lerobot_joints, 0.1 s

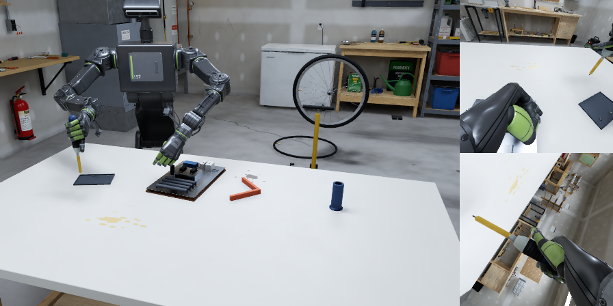R joints 60 25 -63 75 -11 -57 -8, 729 -225 989, 62 -74 -25, 76 65 -4, 0, tips 65 96 78, 21 30 70, 5 29 61, -11 28 56, -27 37 70. L joints 74 30 -95 58 119 -31 13, 638 96 857, -17 -61 -77, -98 15 10, 0, tips 21 -44 80, 17 -47 124, 6 -44 74, -10 -40 66, -22 -38 60. Torso joints 425. Base. Camera 2142 323 1476, -93 4 -36, 4 100 0
{"right_j1.pos": 60.1, "right_j2.pos": 24.7, "right_j3.pos": -62.6, "right_j4.pos": 75.3, "right_j5.pos": -10.6, "right_j6.pos": -57.2, "right_j7.pos": -8.0, "right_grip.pos": 0, "right_thumb_x.pos": 64.8, "right_thumb_y.pos": 96.5, "right_thumb_z.pos": 77.9, "right_index_x.pos": 20.9, "right_index_y.pos": 30.0, "right_index_z.pos": 70.3, "right_middle_x.pos": 5.3, "right_middle_y.pos": 28.9, "right_middle_z.pos": 60.9, "right_ring_x.pos": -10.9, "right_ring_y.pos": 27.9, "right_ring_z.pos": 55.6, "right_little_x.pos": -27.2, "right_little_y.pos": 37.1, "right_little_z.pos": 69.7, "left_j1.pos": 74.4, "left_j2.pos": 30.0, "left_j3.pos": -95.4, "left_j4.pos": 57.8, "left_j5.pos": 118.7, "left_j6.pos": -30.7, "left_j7.pos": 13.1, "left_grip.pos": 0, "left_thumb_x.pos": 21.5, "left_thumb_y.pos": -44.1, "left_thumb_z.pos": 80.4, "left_index_x.pos": 17.3, "left_index_y.pos": -47.0, "left_index_z.pos": 124.1, "left_middle_x.pos": 6.1, "left_middle_y.pos": -43.5, "left_middle_z.pos": 74.3, "left_ring_x.pos": -10.3, "left_ring_y.pos": -40.1, "left_ring_z.pos": 65.6, "left_little_x.pos": -22.2, "left_little_y.pos": -38.5, "left_little_z.pos": 59.6, "t1.pos": 425.0, "forward.pos": 0.0, "left.pos": 0.0, "turn_left.pos": 0.0}

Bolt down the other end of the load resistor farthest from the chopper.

{"right_j1.pos": 60.3, "right_j2.pos": 24.4, "right_j3.pos": -62.6, "right_j4.pos": 75.0, "right_j5.pos": -10.3, "right_j6.pos": -57.3, "right_j7.pos": -8.2, "right_grip.pos": 1, "right_thumb_x.pos": 64.1, "right_thumb_y.pos": 95.8, "right_thumb_z.pos": 79.6, "right_index_x.pos": 20.9, "right_index_y.pos": 29.6, "right_index_z.pos": 67.5, "right_middle_x.pos": 5.5, "right_middle_y.pos": 30.7, "right_middle_z.pos": 58.9, "right_ring_x.pos": -10.9, "right_ring_y.pos": 28.9, "right_ring_z.pos": 53.3, "right_little_x.pos": -27.3, "right_little_y.pos": 37.5, "right_little_z.pos": 67.1, "left_j1.pos": 74.1, "left_j2.pos": 30.0, "left_j3.pos": -95.0, "left_j4.pos": 57.4, "left_j5.pos": 119.0, "left_j6.pos": -31.0, "left_j7.pos": 12.5, "left_grip.pos": 0, "left_thumb_x.pos": 21.5, "left_thumb_y.pos": -44.1, "left_thumb_z.pos": 80.3, "left_index_x.pos": 16.9, "left_index_y.pos": -46.9, "left_index_z.pos": 124.0, "left_middle_x.pos": 6.2, "left_middle_y.pos": -43.4, "left_middle_z.pos": 75.0, "left_ring_x.pos": -10.3, "left_ring_y.pos": -40.0, "left_ring_z.pos": 65.5, "left_little_x.pos": -22.2, "left_little_y.pos": -38.4, "left_little_z.pos": 59.5, "t1.pos": 425.0, "forward.pos": 2.3, "left.pos": 6.2, "turn_left.pos": 0.8}
